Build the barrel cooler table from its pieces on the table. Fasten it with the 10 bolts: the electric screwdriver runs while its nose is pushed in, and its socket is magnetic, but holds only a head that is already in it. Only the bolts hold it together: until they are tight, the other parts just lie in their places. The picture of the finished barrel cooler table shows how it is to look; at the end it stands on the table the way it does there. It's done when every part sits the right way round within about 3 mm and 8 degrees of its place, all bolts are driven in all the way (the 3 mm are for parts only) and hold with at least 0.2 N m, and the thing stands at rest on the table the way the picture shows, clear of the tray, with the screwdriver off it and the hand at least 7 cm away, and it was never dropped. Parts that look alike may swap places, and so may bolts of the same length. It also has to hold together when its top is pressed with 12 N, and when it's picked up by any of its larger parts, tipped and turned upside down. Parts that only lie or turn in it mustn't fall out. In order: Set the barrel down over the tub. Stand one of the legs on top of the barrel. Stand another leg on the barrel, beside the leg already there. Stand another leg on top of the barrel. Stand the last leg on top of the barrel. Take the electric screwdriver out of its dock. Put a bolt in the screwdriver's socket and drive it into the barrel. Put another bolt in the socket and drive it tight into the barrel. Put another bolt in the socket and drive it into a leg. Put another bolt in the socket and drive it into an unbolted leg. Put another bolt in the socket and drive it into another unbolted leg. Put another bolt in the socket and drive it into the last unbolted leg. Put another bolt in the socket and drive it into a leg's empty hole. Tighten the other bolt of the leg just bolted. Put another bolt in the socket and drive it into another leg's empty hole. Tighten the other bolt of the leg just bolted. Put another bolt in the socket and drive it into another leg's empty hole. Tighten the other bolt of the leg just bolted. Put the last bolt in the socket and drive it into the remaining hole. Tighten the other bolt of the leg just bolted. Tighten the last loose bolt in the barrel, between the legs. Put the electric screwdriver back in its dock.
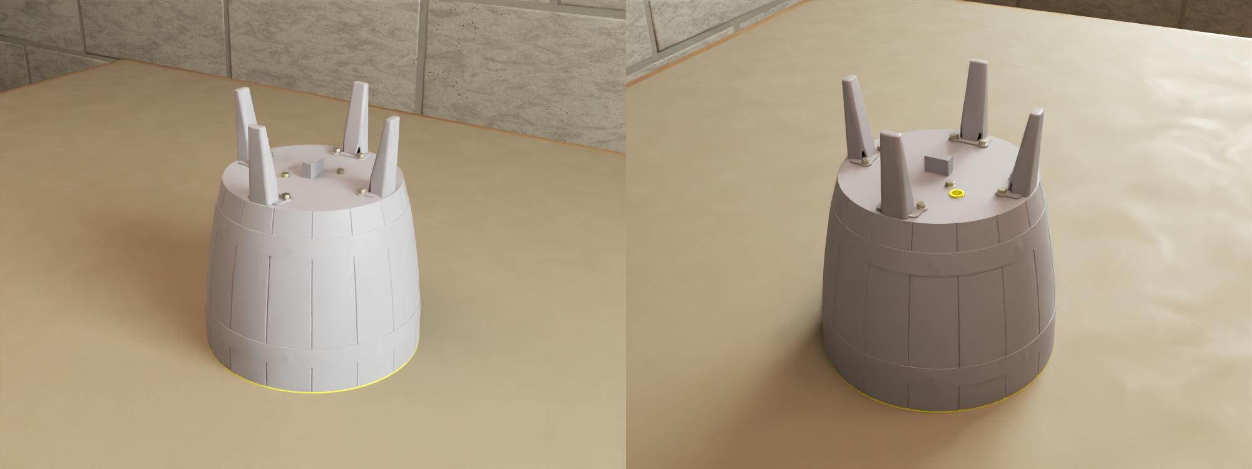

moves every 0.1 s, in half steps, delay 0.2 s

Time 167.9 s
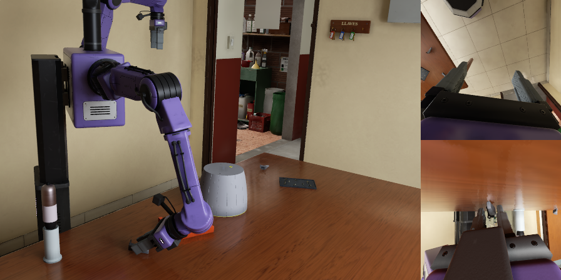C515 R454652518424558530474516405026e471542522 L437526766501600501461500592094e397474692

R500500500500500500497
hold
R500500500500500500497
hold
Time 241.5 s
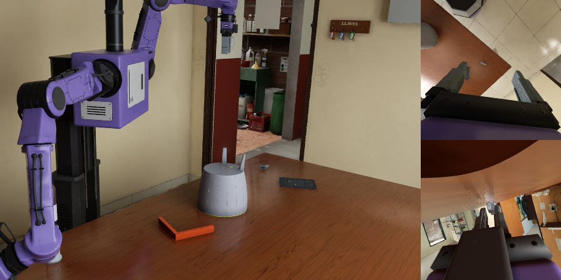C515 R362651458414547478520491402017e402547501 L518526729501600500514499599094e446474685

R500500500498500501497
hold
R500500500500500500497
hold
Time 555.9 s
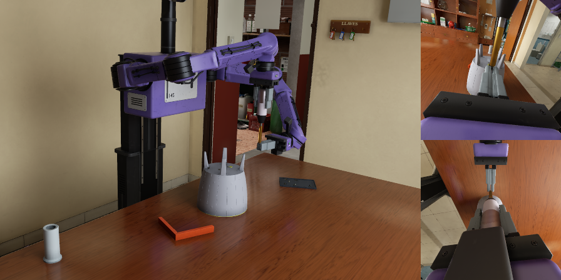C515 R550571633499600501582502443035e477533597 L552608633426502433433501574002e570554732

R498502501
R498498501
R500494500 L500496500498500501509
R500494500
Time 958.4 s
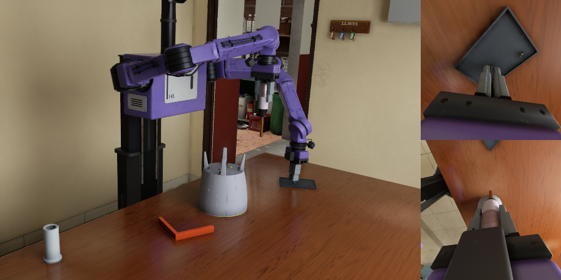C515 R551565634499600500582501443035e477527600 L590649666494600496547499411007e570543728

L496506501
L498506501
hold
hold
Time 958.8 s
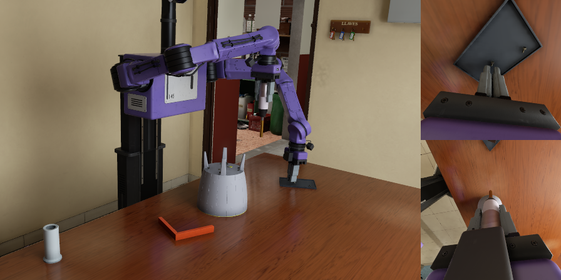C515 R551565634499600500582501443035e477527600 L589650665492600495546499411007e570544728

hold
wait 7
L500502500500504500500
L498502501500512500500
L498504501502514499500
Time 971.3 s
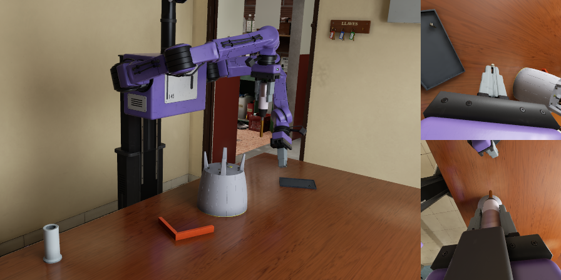C515 R551565634499600500582501443035e477527600 L576630652497579439443448436002e570540753

L475476484465536486500
L477476483466536488500
L478476485465536486500
L476476486465536486500
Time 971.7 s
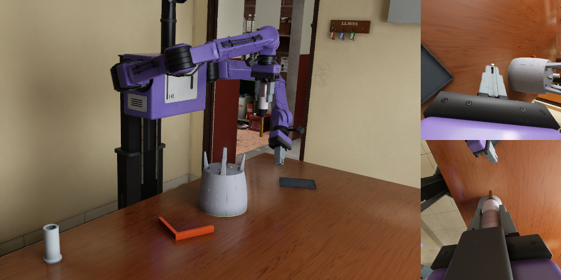C515 R551565634499600500582501443035e477527600 L572628649488568427429443459002e569550760

L476476486465534486500
L476476488465534486500
L476478486465534486500
L476478488465534484500
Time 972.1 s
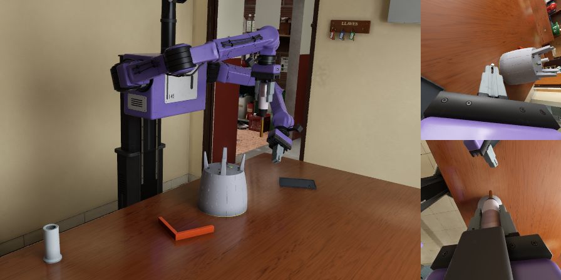C515 R551565634499600500582501443035e477527600 L569624647477554419419443484002e566561765

L476480488465534484500
L479480489465534484500
L479480489465534484500
L479480489465534484500
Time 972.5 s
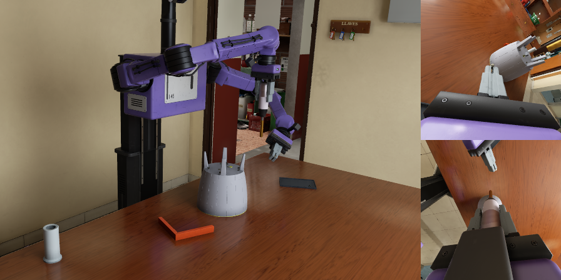C515 R551565634499600500582501443035e477527600 L566621644465541416415449510002e564570766

L480480489465534484500
L480480489464534482500
L480482489466534482500
L481482490466532482500
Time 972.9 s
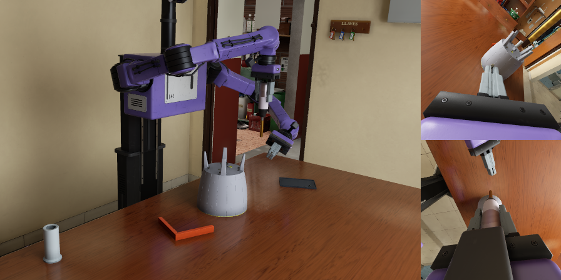C515 R551565634499600500582501443035e477527600 L563618642453528417415460535002e562576763

L480484493468532481500
L480486493468532481500
L482486494470532481500
L481486492470532481500
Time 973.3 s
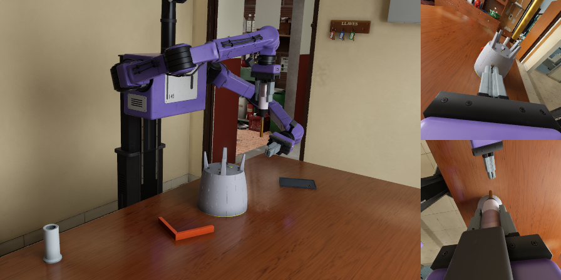C515 R551565634499600500582501443035e477527600 L560615640440518422420477556002e562579757

L475480482475526484500
L466472472482518488500
L463470468490510494500
L468472473
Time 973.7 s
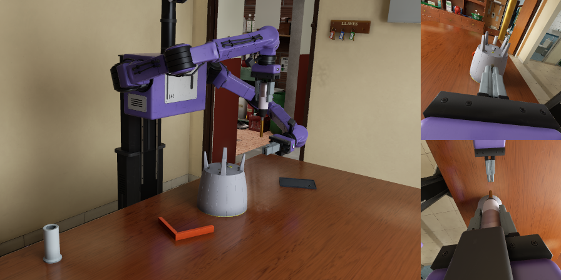C515 R551565634499600500582501443035e477527600 L557613639429513431430495571002e563581750

L478480481
L489486490
L495490497
L498492501
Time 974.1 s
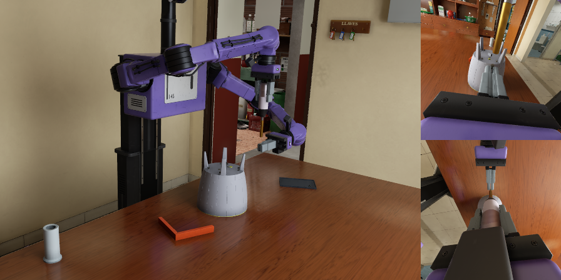C515 R551565634499600500582501443035e477527600 L552609634426512433433500574002e563581747

L498494501
L498496501
hold
hold
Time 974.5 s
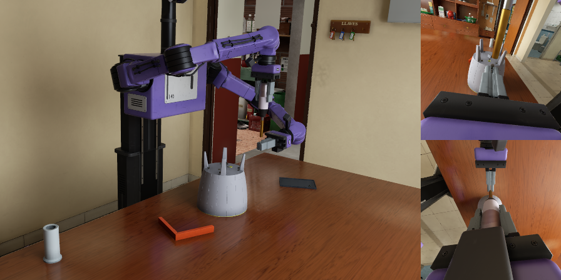C515 R551565634499600500582501443035e477527600 L552607634426512433433500574002e563581747

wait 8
R496500499
R491508498 L498498501499502498500
R487514497
R489516497
R493512498
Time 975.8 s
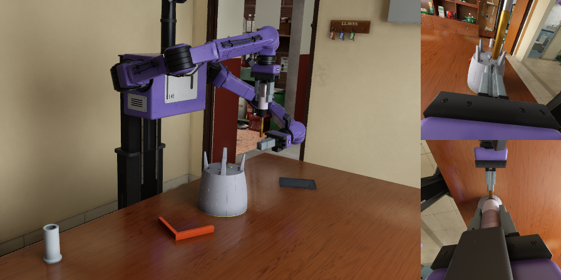C515 R551566634499600500582501443035e476527599 L552607634426512433433500574002e563581747

R498510499 L500498500
R500508500
R500506500
R498506501
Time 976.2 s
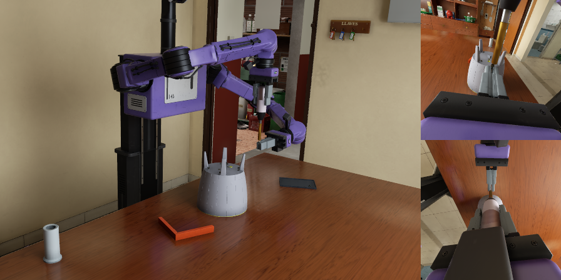C515 R549568634499600501582501443035e476529598 L551607634426512434433501575002e563581747

R498506501
R498506501
R499506502
L498496501495500505500
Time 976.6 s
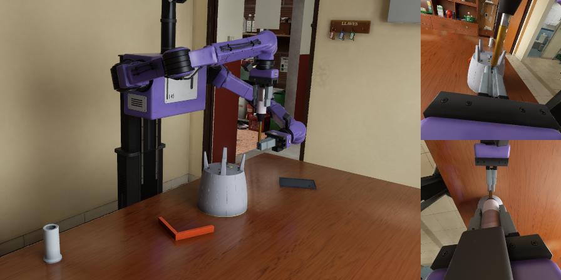C515 R549569634499600500582501443035e476529597 L552607634426512434433501575003e563581747

L498496499487500514500
L498496499482500519500
R498498501 L498496499
R498494501
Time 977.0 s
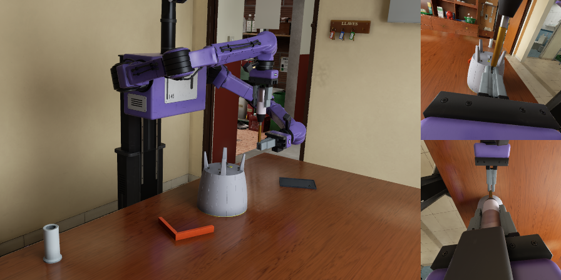C515 R549570634499600500582501443035e476530597 L552607634426510434433501575003e563582747

R498490501
R501490502
R505488503
R507488504
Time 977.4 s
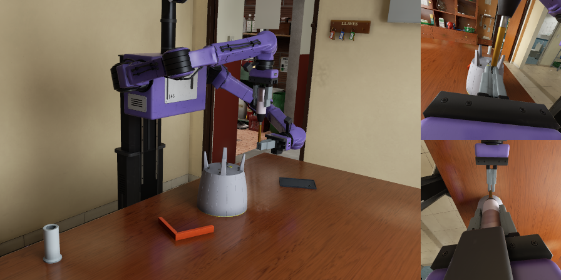C515 R549569634499600500582501443035e476529597 L551607634425501433433501575002e562584745

R509490504
R507492504
R505494503
hold
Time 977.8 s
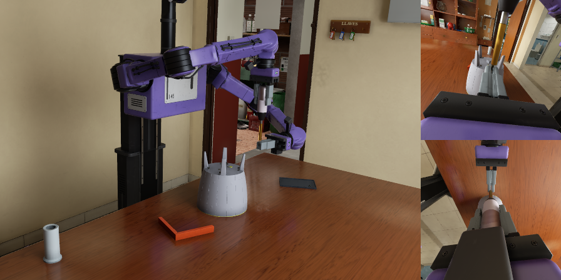C515 R551568634499600500582501443035e477528599 L551607634425501433433501575002e562584745

R501494502
hold
hold
R498496501
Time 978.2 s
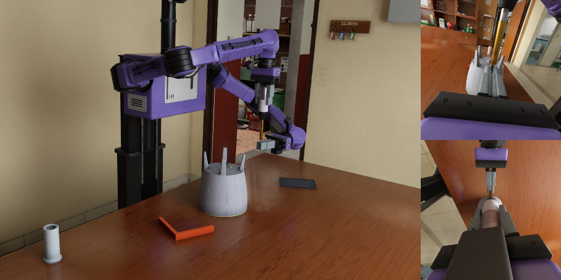C515 R551568635499600500582501443035e477528599 L551607634425501433433501575002e562584746

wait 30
R495500495
R492504492
R492506492
hold
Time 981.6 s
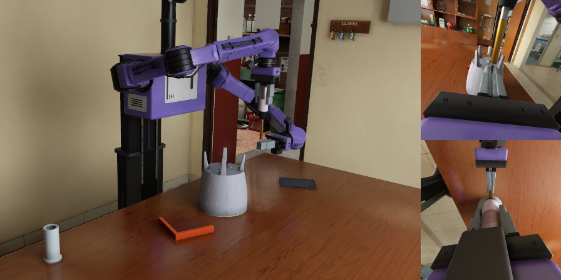C515 R551568635499600500582501443035e477528599 L551607634425501433433501575002e562584746

R498502499
R498502501
R498502501
R498504501
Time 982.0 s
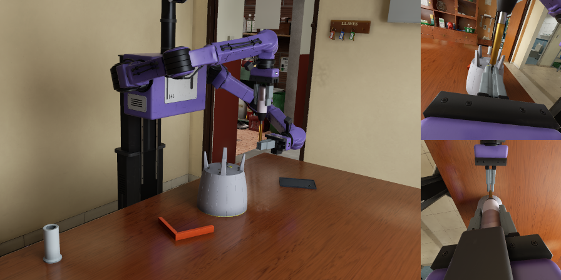C515 R550569633499600501582501443035e476529598 L551607634425501433433501575002e562584746

hold
R500504500
R500504500
R500506500
